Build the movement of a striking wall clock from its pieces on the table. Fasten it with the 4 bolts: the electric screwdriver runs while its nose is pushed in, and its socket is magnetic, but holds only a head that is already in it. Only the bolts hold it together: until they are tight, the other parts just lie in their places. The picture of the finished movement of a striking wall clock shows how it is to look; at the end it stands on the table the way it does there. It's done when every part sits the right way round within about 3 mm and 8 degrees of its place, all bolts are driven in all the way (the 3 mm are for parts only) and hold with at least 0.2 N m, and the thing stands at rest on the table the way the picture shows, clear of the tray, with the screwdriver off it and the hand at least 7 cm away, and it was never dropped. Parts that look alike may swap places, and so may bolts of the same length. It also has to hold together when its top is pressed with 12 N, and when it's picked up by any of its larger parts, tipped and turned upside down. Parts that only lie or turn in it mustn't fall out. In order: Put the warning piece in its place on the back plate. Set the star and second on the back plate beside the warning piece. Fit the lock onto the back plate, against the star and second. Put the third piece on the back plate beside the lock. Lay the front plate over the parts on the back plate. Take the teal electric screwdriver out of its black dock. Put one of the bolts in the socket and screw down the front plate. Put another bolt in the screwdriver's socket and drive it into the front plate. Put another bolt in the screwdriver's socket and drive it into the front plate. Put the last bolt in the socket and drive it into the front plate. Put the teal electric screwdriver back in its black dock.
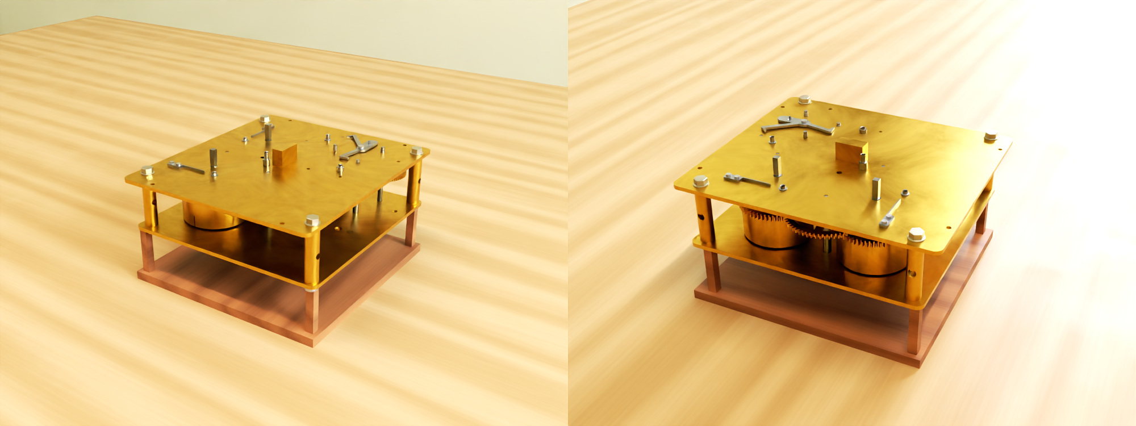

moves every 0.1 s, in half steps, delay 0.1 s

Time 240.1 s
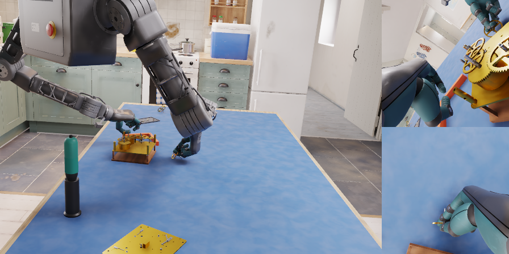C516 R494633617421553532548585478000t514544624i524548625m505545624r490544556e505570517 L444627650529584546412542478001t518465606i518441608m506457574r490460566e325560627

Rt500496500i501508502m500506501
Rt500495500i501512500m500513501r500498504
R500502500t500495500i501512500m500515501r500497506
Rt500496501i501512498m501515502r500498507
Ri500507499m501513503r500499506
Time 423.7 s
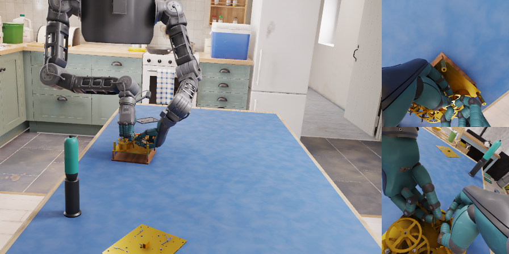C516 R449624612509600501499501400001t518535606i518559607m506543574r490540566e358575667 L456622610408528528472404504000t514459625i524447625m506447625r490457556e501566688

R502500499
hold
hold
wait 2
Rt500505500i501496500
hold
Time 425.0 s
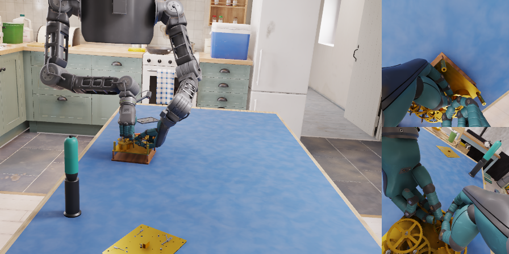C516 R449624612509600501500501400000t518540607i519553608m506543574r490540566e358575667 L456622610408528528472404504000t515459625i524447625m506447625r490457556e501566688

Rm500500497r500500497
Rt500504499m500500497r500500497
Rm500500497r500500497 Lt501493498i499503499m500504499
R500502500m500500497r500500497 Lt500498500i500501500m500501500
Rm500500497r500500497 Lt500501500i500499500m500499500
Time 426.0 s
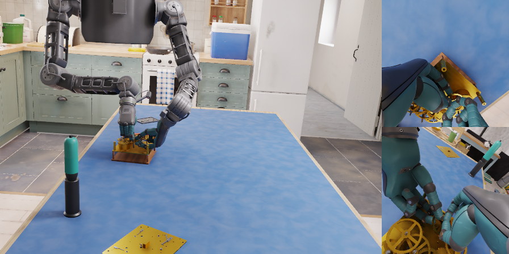C516 R449624612509600501499501400000t517540606i520551607m507544565r490541558e358575667 L456622610408528528472404504002t514461624i524443625m506444625r490457556e501566688

Lt500503500i500501500
Lt501503501
Lm500499501
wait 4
R502500501499500502500 L502500501499502498500t500499500
R504500501499500504500 L504500499495502494500
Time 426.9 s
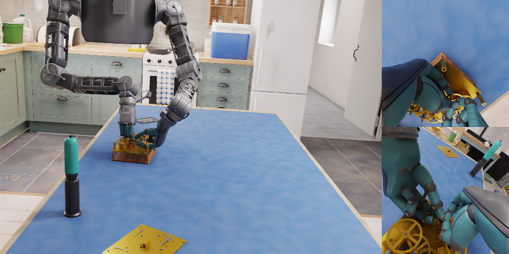C516 R449624612509600501499501400000t517540606i520551607m507545565r490542557e358575667 L456622610408528528472404504006t515465625i524443625m506444625r490457556e501566688

R506500500498500506500 L506500500495500490500
R506500500500500508500 L508500500495500488500
R506500500499500510500 L508500500493502488500
R506500500500500508500 L507502498495502490500t501498499
R504500501498500506500 L504502499496500493500
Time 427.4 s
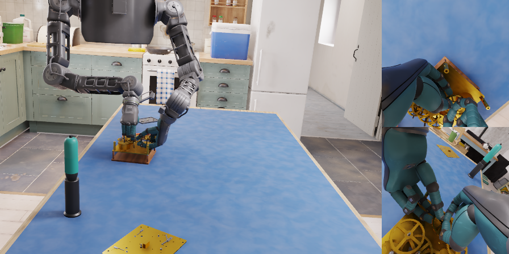C516 R450624612503600500499500400000t517540606i520551607m507545565r490542557e362575666 L458622610412538527463408510006t514464625i524443625m506443625r490457556e503566689

R502500501499500504500 L502500499497500495500t501498499
Lt500501500r500501502
L502500501i500499500r500502506
Lr500503507
Lr500502506
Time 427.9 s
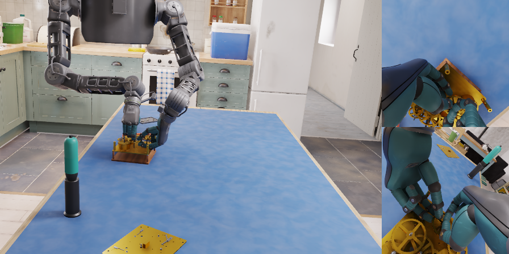C516 R451623612500600500499500400000t517540606i520551607m507545565r490542557e363574666 L459623610413541527460409511005t515463624i524443625m506443625r490459559e503566690

Lr500501505
Lr500500503
hold
Lm500499500
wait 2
Rt501501499i500500499m500499504r500499503
Rt500498500i499504500m500499507r500499505
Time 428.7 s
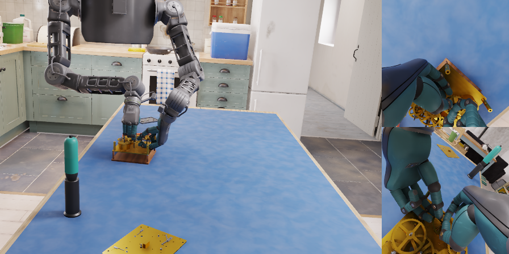C516 R451623612500600500499500400000t517540606i520551607m507545565r490542557e363574666 L459623610413541527460409511006t515464624i524443625m506442625r490460566e503566690

Rt500497500i499505500m500499508r500499506
Ri499504501m500500506r500499506
Rm500500502
Rm500500501
hold
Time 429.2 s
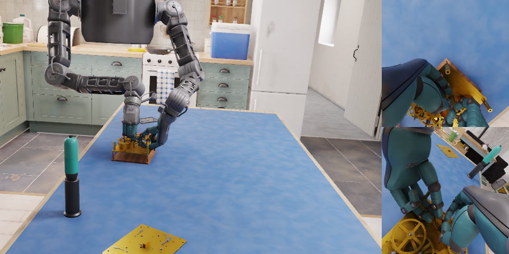C516 R451623612500600500499500400000t517538606i519556608m507543574r490540565e363574666 L459623610413541527460409511006t515464624i524443625m506442625r490460566e503566690

hold
hold
Rt500497500i499503500
Ri499504500
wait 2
Ri500500501
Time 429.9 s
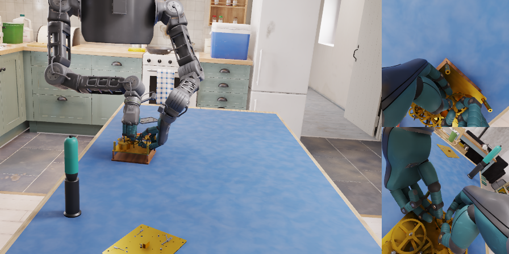C516 R451623612500600500499500400001t517535606i518560608m507543574r490540566e363574666 L459623610413541527460409511006t515464624i524443625m506442625r490460566e503566690

Ri500499500
hold
hold
hold
hold
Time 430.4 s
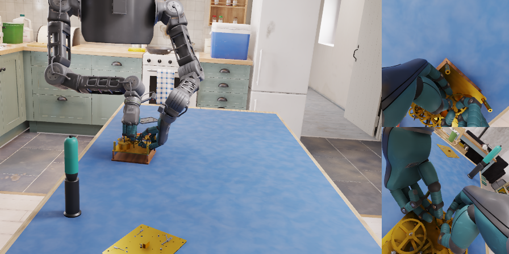C516 R451624612500600500499500400002t517534606i518559608m507543574r490540566e363574666 L459623610413541527460409511006t515464624i524443625m506442625r490460566e503566690

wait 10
R499500498
R497500495
R498500493
R498500493
R497502495
hold
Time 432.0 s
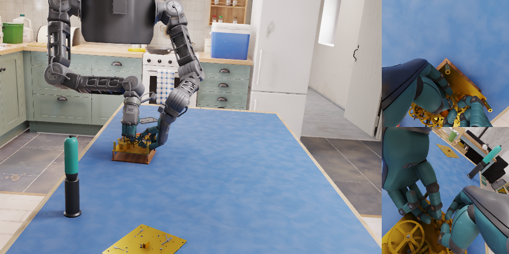C516 R450624611500600500499500400002t517534606i518559608m507543574r490540566e363574665 L459623610413541527460409511006t515464624i524443625m506442625r490460566e503566690

R501502498
hold
hold
hold
hold
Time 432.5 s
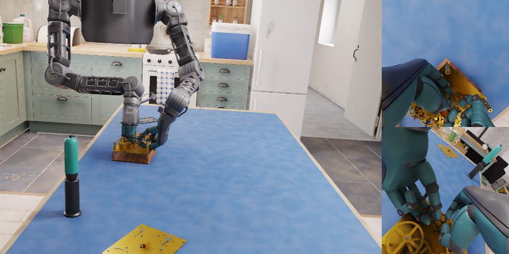C516 R450624610500600500499500400002t517534606i518559608m507543574r490540566e363574665 L459623610413541527460409511006t515464624i524443625m506442625r490460566e503566690

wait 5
Ri500499500
Rt500504500i500495500
hold
Ri501495500
Rt500502500i501495499
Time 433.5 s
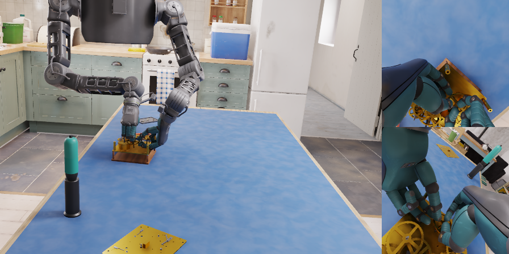C516 R450624610500600500499500400000t517538606i519555608m507543574r490540566e363574665 L459623610413541527460409511006t515464624i524443625m506442625r490460566e503566690

hold
Rt500498500i500499500
Rt500501499i500497499m500500499r500500499
Rt501503498i501496498m500500497r500500497
hold
